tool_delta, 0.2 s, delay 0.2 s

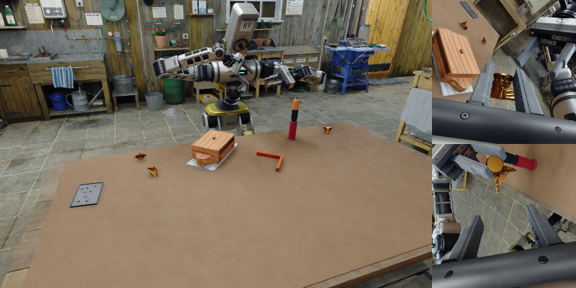R 167 289 1381, 74 64 22, -40 68 -62, 59. L 263 311 1353, -94 18 -29, -33 -59 73, 27. Base. Camera 1407, 0 44 90, 100 0 0

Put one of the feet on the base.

R500500500 L497527522488516528473
